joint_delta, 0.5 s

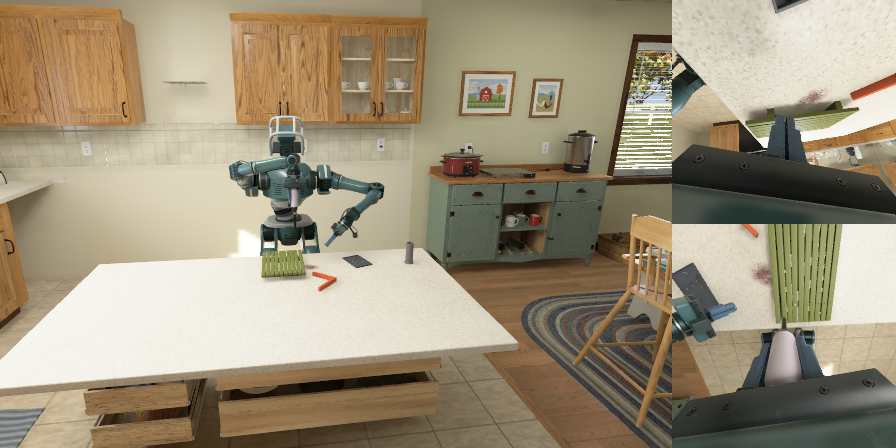R joints 110 10 -83 81 -72 103 -116, 439 15 1077, 0 0 -100, 17 -98 0, 33. L joints 72 64 -89 105 -66 43 -79, 462 178 846, 17 -69 -71, 95 -8 31, 2. Torso joints 334. Base. Camera 2499 -85 1568, -95 14 -29, 15 99 0

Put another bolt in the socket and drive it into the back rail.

R501500500500500500500468 L258431659552811298383498
